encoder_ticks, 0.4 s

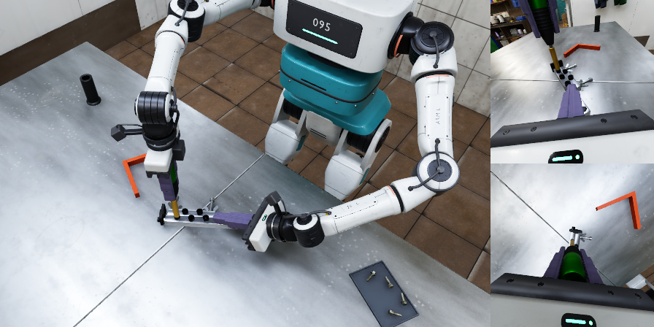R joints 97 6 -103 41 -76 87 -88, 615 -99 910, 0 0 -100, -85 -53 0, 36. L joints 59 32 -82 70 -43 38 -84, 556 -4 796, 16 -88 -44, -98 -18 0, 0. Torso joints 318. Base. Camera 1000 405 1723, -52 -38 -76, -60 80 1
3152,2115,879,2519,1181,3043,1052,36,2719,2416,1114,2850,1554,2483,1090,0,318,0,0,2048

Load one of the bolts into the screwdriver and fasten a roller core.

3139,2110,877,2506,1181,3035,1044,0,2721,2410,1104,2838,1547,2486,1096,0,317,0,0,2048
